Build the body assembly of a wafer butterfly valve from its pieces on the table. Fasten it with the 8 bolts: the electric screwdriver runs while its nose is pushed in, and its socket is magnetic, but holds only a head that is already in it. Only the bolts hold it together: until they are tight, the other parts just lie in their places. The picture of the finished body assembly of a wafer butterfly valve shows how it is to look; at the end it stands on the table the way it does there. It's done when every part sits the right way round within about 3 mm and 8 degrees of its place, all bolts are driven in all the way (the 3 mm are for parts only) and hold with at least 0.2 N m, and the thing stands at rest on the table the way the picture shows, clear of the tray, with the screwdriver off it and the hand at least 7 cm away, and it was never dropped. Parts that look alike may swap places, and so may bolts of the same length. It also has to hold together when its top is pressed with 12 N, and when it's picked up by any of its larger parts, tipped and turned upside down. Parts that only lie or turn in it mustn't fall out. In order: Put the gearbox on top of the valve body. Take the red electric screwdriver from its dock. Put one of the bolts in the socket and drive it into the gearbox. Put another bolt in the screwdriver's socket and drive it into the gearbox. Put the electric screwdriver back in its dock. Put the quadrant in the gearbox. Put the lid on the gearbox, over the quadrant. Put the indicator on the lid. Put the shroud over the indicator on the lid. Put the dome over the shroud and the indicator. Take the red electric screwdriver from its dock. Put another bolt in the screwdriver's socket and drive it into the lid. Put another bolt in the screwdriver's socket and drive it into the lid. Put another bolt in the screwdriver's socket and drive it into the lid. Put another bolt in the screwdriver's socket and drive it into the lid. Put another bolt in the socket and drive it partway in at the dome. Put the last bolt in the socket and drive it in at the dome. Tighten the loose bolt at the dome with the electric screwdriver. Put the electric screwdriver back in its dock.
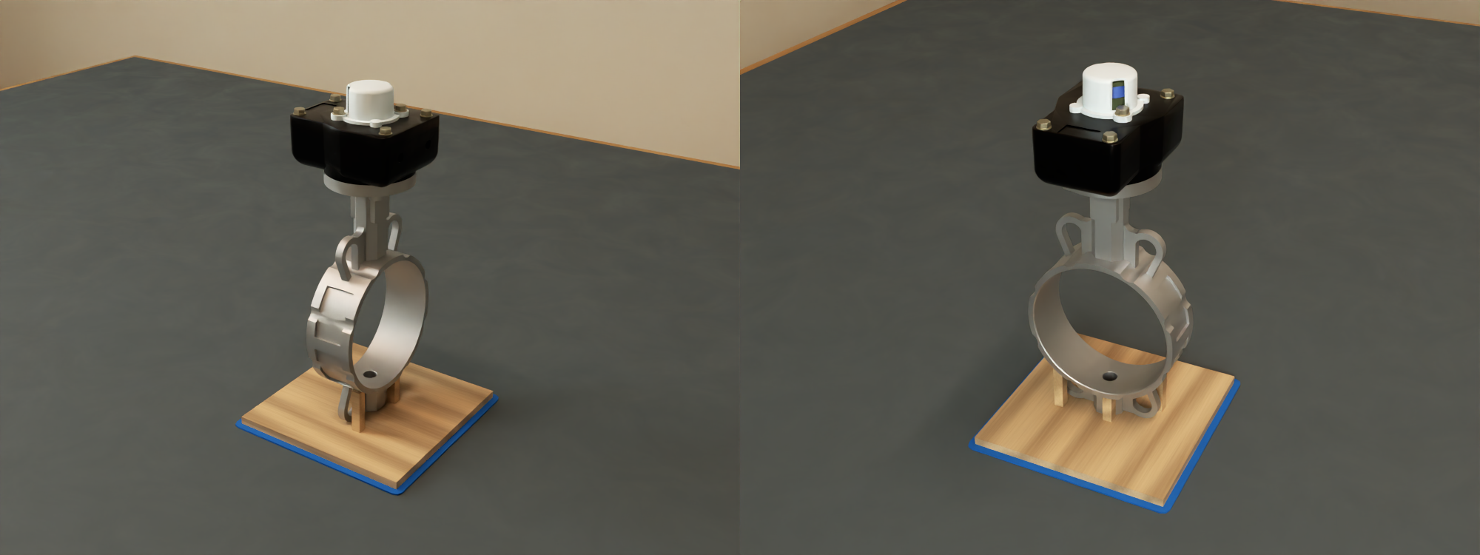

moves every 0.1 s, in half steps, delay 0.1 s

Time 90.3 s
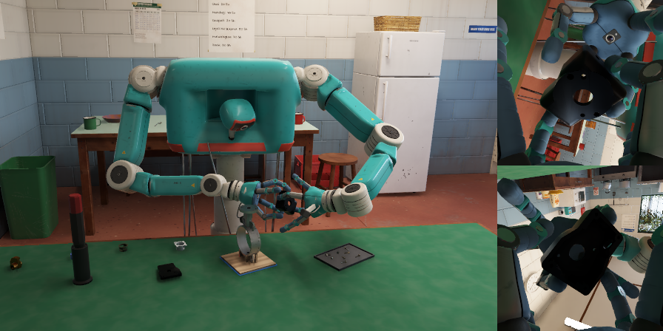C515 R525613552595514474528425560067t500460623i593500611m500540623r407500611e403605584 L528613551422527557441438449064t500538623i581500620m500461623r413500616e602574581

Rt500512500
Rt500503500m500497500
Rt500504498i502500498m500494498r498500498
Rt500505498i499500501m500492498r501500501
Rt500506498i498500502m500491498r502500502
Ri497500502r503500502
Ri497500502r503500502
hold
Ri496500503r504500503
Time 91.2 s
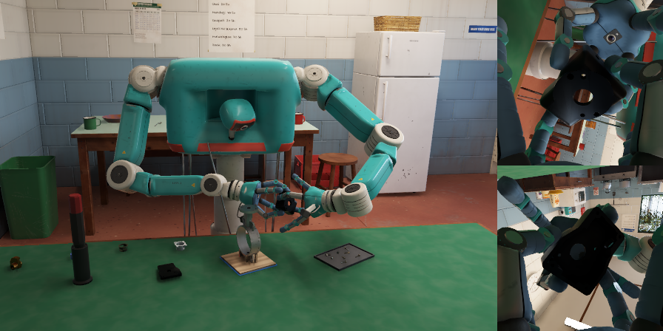C515 R525613552595514473528425560051t500468623i588500615m500533623r412500615e404605583 L528614551422527557441438449064t500538623i581500620m500461623r413500616e602574581

Ri496500503r504500503
hold
Ri499500500r501500501
hold
Ri501500499r499500499
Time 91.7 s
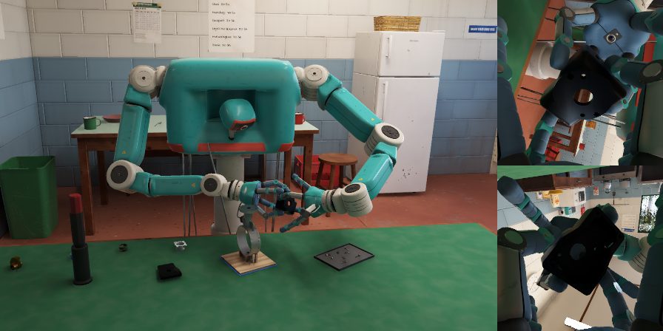C515 R525613552595514473528425560051t500468623i585500618m500533623r415500617e404605583 L528614551422527557441438449064t500538623i581500620m500461623r413500616e602574581

Ri497500501r498500499
Ri496500502
hold
hold
hold
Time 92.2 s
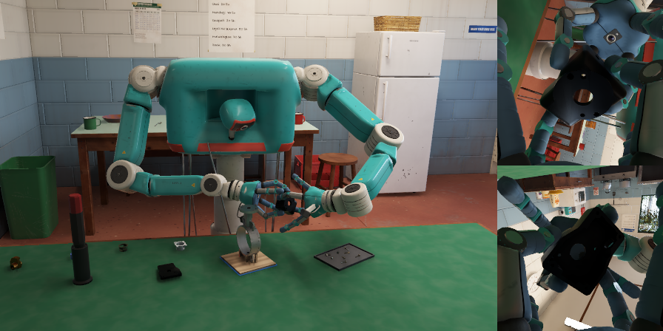C515 R525613552595514473528425560051t500468623i581500619m500532623r414500617e404605583 L528614551422527557441438449064t500538623i581500620m500461623r413500616e602574581

hold
hold
hold
hold
hold
hold
hold
hold
hold
hold
hold
hold
hold
hold
hold
hold
Rt500505499
Lm500509498
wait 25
Lt500496499m500506499
Lt500499500m500501500
Lt500501500m500499500
Lt500503500m500498500
Lt500504500m500497500
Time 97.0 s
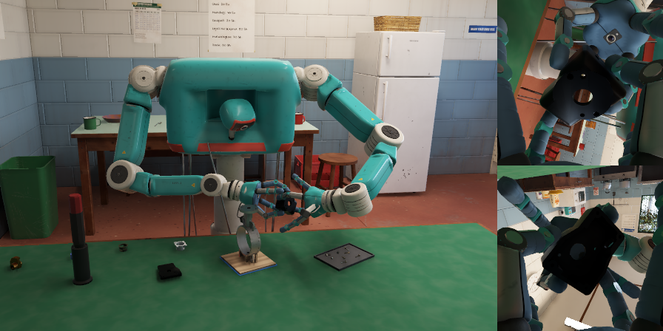C515 R525613552595514473528425560051t500468623i581500619m500532623r414500617e404605583 L528613551422527557441438449067t500539623i581500620m500459623r413500616e602574581

Lt500506500i502500499m500495500r499500499
Lt500507500i508500495m500493500r495500496
Li510500493m500495500r496500497
Li510500493
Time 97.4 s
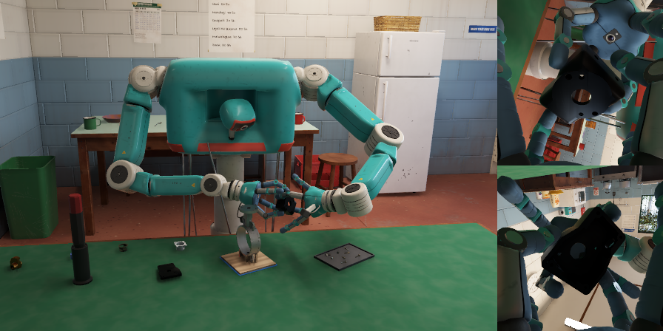C515 R525613552595515473528425560051t500468623i581500619m500532623r414500617e404605583 L528613551422527557441438449080t500546623i586500616m500453623r412500615e602574581

Li509500493
Lr496500497
Lr496500497
Li502500498
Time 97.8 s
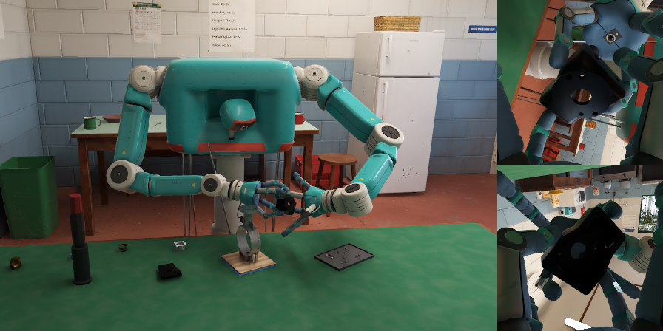C515 R525613552595515473528425560051t500468623i581500619m500532623r414500617e404605583 L528613551422527557441438449082t500547623i594500610m500453623r408500613e602574581

Lr496500497
Li501500499
hold
hold
Lr498500498
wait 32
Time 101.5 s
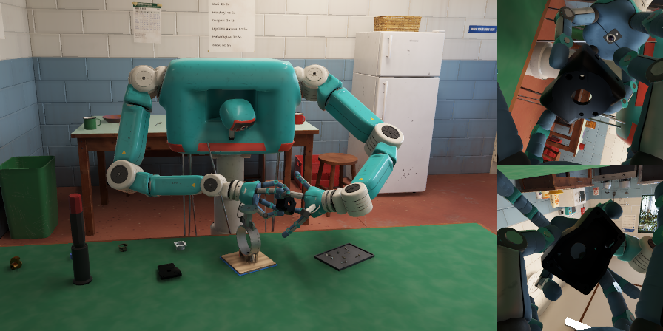C515 R525613552595515473528425560051t500468623i581500619m500532623r414500617e404605583 L528613551422527557441438449082t500547623i596500609m500453623r405500610e602574581

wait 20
L509494494
L526488484
L540482474498500496500
L545476471494500491500
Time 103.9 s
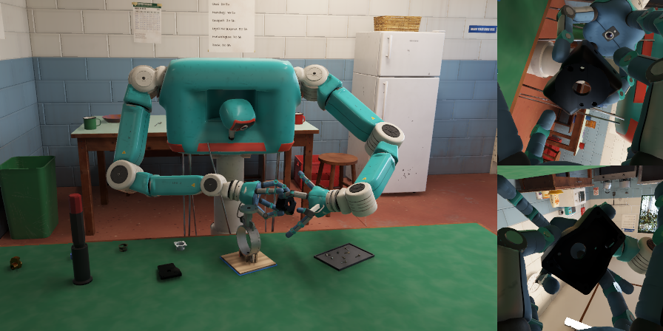C515 R525613552595515473528425560051t500468623i581500619m500532623r414500617e404605583 L532612549422527557441438449082t500547623i596500609m500453623r405500610e602573581

R497482498506502502500 L539470479487500484500
R491460491515508506500 L526468494482500477500
R488442486523512509500e503500495 L518470503479500471500
R486434488529514511500 L514472505477500470500
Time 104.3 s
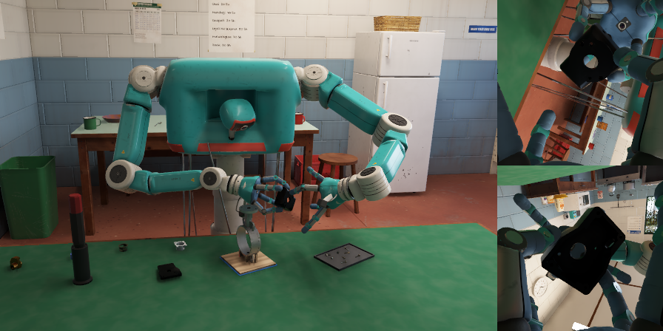C515 R524608550594519471532421553051t500468623i581500619m500532623r414500617e403604583 L539607545427543553432442455082t500547623i596500609m500453623r405500610e607566580

R485442490532514513500 L514472505477500470500
R484456489532516513500 L514472505477500470500
R484468489532516513500 L514472505477500470500
R484478489532516513500 L513472506477500470500
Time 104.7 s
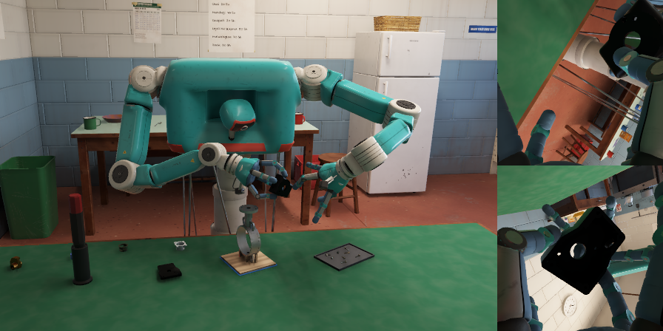C515 R520598547588535468545415529051t500468623i581500619m500532623r414500617e406604581 L542603546440567544420452464082t500547623i596500609m500453623r405500610e613555582

R485484487531514512500 L511474508479500471500
R486490485531514512500 L510474507479500471500
R484492484532516513500 L510474507477500470500
R484494484532516513500 L511474505477500470500
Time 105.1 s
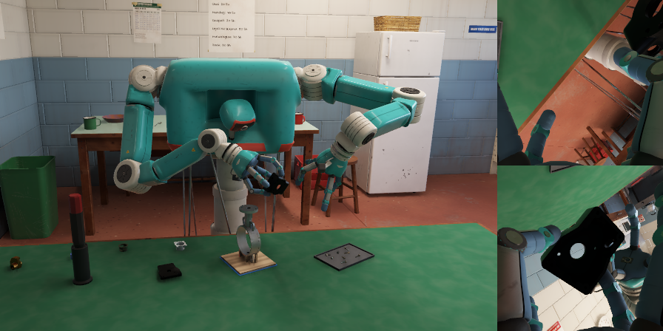C515 R516596544579553469555417499051t500468623i581500619m500532623r414500617e413603577 L546598547460587529410468471082t500547623i596500609m500453623r405500610e617543583

R484494484532516513500 L513472506477500470500
R483494486532516513500 L514474505477500470500
R482494487531514515500 L514474505477502470500e497460493
R483494486531514515500 L513476506479500471500
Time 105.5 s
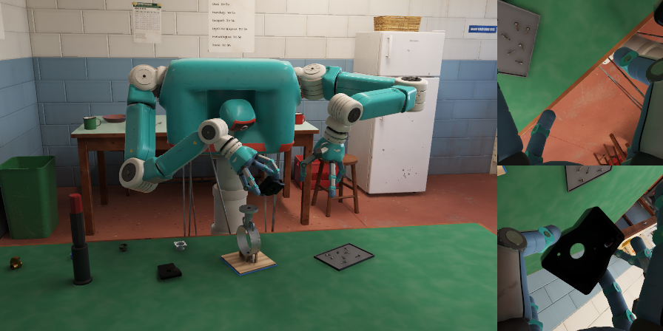C515 R513596541571565474561424476051t500468623i581500619m500532623r414500617e416601574 L549594547478596515405482475082t500547623i596500609m500453623r405500610e618537583

R483494486532516513500 L510476507479500471500
R485496487532516513500 L510478507481500472500
R485494487531516512500 L507482505487500481500
R483494486531516512500 L503490502494500491500
